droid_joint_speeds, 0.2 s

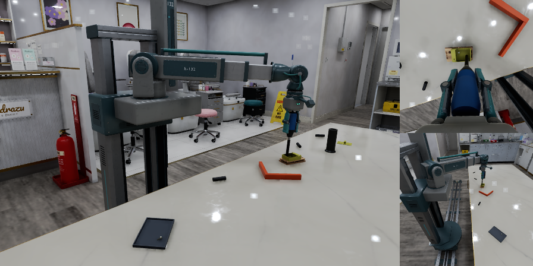R joints -41 88 73 76 -2 -89 60, 510 390 147, 0 -4 -100, -33 -94 4, 36. Torso joints 670. Base. Camera 1032 -630 425, -70 66 -27, 69 73 0

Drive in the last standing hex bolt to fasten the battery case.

[-0.17, -0.02, 0.060, 0.059, -0.28, -0.32, 0.15, 0.80, 0.002, 0.000, 0.000, 0.00]
